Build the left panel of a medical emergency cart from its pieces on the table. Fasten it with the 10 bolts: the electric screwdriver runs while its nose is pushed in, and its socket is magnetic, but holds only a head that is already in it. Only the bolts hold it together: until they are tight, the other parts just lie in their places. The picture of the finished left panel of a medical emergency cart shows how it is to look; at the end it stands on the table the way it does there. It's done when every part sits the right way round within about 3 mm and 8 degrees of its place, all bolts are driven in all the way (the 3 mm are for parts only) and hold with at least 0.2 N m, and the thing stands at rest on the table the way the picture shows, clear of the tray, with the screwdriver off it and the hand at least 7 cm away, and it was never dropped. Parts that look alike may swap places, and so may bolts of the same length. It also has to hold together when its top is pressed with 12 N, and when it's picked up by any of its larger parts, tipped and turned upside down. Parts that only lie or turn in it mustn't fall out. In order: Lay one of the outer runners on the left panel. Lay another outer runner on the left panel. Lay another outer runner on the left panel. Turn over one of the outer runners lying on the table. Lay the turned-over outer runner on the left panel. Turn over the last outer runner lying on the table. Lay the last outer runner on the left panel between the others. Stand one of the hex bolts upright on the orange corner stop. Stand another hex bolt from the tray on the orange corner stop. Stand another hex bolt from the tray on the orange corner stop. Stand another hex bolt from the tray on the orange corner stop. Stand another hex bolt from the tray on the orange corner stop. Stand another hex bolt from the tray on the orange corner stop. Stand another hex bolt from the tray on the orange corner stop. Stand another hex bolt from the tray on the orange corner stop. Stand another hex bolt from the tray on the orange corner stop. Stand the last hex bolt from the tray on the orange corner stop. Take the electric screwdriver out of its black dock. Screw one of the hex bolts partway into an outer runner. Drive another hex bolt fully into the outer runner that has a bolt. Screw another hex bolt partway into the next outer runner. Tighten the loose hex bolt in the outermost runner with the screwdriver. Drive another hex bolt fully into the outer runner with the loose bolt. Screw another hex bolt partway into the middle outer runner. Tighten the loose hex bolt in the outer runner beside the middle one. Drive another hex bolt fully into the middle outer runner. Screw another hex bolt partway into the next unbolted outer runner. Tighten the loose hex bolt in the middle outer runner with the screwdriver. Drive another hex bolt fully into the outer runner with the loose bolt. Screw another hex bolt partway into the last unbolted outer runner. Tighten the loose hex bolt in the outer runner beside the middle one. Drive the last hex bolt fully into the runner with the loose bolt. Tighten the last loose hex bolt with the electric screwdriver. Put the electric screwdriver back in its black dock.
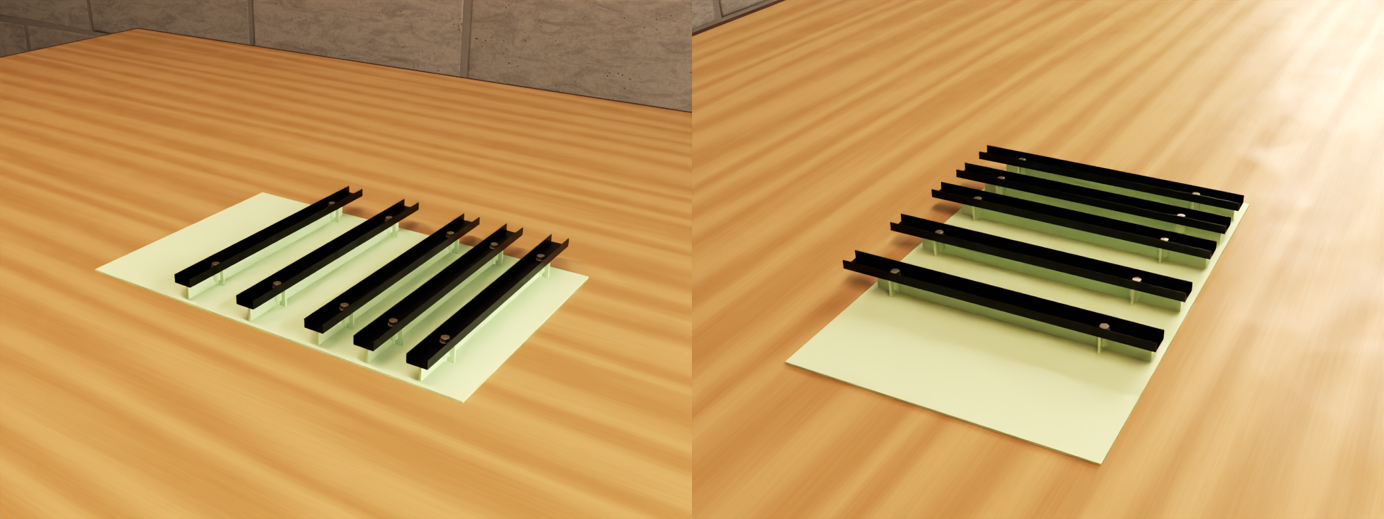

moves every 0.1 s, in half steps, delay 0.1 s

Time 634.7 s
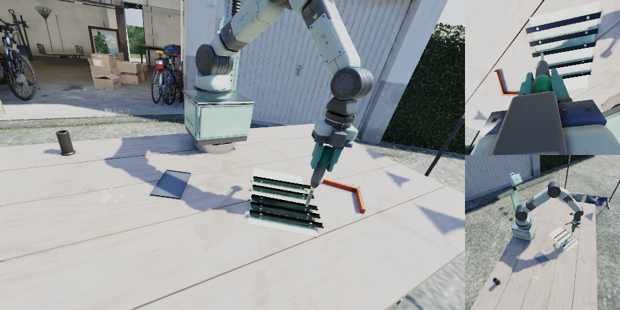C528 R571570375499600500401499515034e533459424

R500506500
R500506500
hold
hold
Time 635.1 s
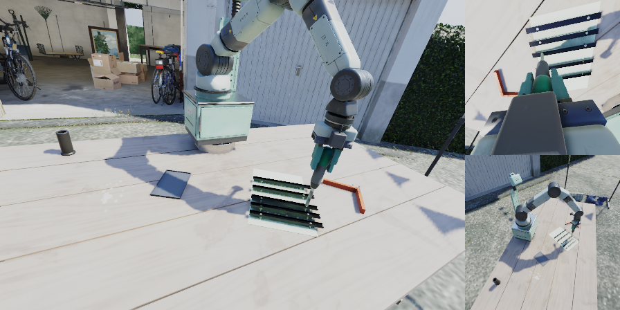C528 R571571375499600500401499515034e534460424

hold
hold
hold
hold
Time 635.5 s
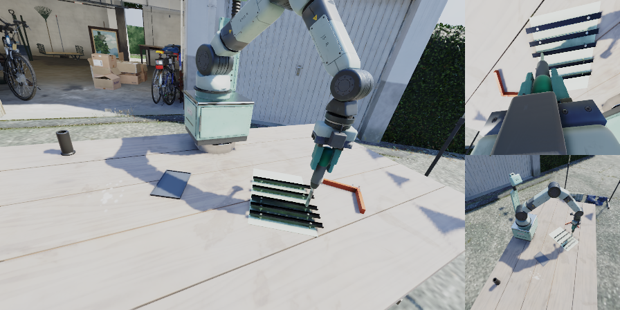C528 R571571375499600500401499515034e534460424

hold
hold
hold
R500502500
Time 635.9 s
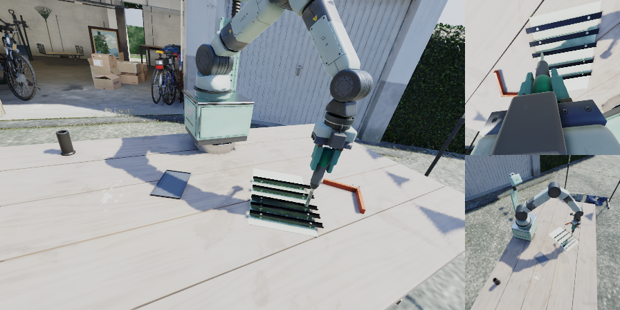C528 R571572375499600500401499515034e534460424

R500506500
R500510500
R499510502
hold
